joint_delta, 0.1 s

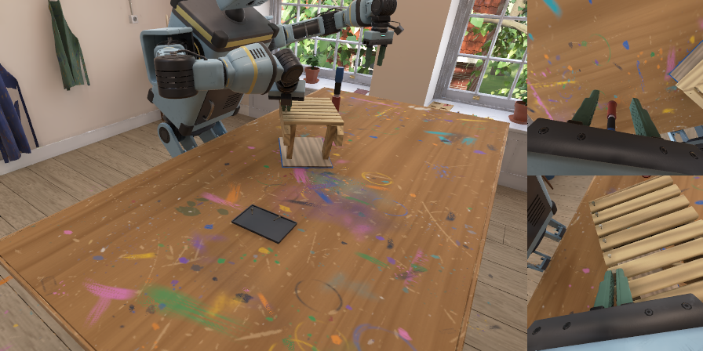R joints 125 44 -93 113 -54 67 122, 407 -75 197, -31 54 -78, 87 49 0, 6. L joints 139 60 -91 89 100 -106 1, 521 399 281, 0 -1 -100, -49 -87 0, 52. Torso joints 368. Base. Camera 974 -1011 563, -50 71 -50, 81 58 2

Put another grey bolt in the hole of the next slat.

R498500499501498498500494 L500500500500500500499500 B500500500
